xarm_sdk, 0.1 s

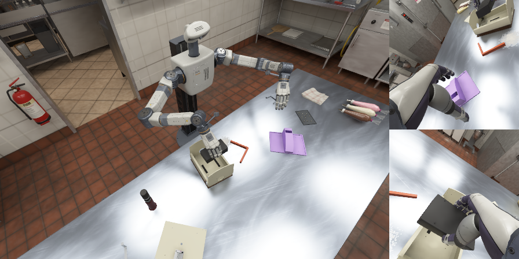R 603 -317 177, -3 11 -99, 99 -12 -4, 69, tips 16 6 125, 21 90 126, 4 90 125, -12 90 122, -27 87 109. L 629 220 221, 12 -7 -99, -57 81 -13, 96, tips 15 9 124, 21 -102 125, 4 -102 126, -12 -102 122, -27 -99 105. Base. Camera 1060 -758 1075, -54 38 -75, 63 78 -7
right.set_servo_cartesian([602.6, -317.2, 176.6, -177.6, -6.0, 82.7])
right.set_gripper_position(615)
right.move_thumb(15.7, 5.6, 124.6)
right.move_index(20.6, 90.0, 125.6)
right.move_middle(3.7, 90.0, 125.3)
right.move_ring(-12.4, 90.0, 121.5)
right.move_little(-27.4, 87.0, 109.1)
left.set_servo_cartesian([629.3, 220.5, 220.7, -172.4, 3.4, -144.3])
left.set_gripper_position(850)
left.move_thumb(15.1, 8.9, 124.1)
left.move_index(21.4, -102.5, 125.1)
left.move_middle(4.3, -102.4, 125.5)
left.move_ring(-12.1, -102.4, 121.9)
left.move_little(-27.3, -98.6, 105.3)
base.move(0.0, 0.0, 0.0)

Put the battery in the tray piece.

right.set_servo_cartesian([602.9, -334.6, 165.2, -179.7, -1.9, 80.0])
right.set_gripper_position(485)
right.move_thumb(16.6, 46.6, 116.6)
right.move_index(21.0, 69.0, 124.5)
right.move_middle(4.2, 75.9, 123.4)
right.move_ring(-12.4, 84.5, 121.6)
left.set_servo_cartesian([638.5, 248.2, 223.7, -168.1, -1.1, -148.0])
left.move_thumb(14.7, 9.4, 123.8)
left.move_index(21.4, -102.3, 125.2)
left.move_middle(4.4, -102.3, 125.5)
left.move_little(-28.2, -101.9, 103.2)
